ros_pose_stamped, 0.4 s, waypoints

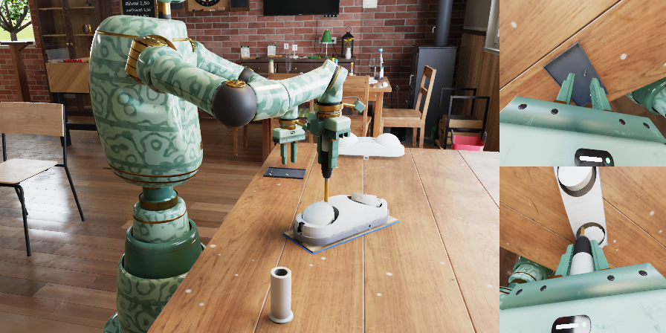R 500 -278 200, 2 4 -100, 49 -87 -2, 30. L 451 161 62, 1 -3 -100, -87 -50 0, 30. Base. Camera 285 -1315 542, 1 95 -32, 100 -2 -2
right_pose: {position: {x: 0.5003, y: -0.2785, z: 0.2004}, orientation: {x: -0.966, y: -0.256, z: -0.016, w: 0.016}}
right_gripper: {position: 0.0299}
left_pose: {position: {x: 0.4512, y: 0.1610, z: 0.0615}, orientation: {x: 0.865, y: -0.502, z: 0.013, w: 0.010}}
left_gripper: {position: 0.0305}
base: {forward: 0.0000, left: 0.0000, turn_left: 0.000}

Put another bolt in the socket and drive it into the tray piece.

right_pose: {position: {x: 0.5001, y: -0.2777, z: 0.1977}, orientation: {x: -0.967, y: -0.256, z: -0.017, w: 0.016}}
right_gripper: {position: 0.0000}
left_pose: {position: {x: 0.4511, y: 0.1611, z: 0.0616}, orientation: {x: 0.865, y: -0.502, z: 0.014, w: 0.010}}
base: {forward: 0.0000, left: 0.0002, turn_left: 0.000}
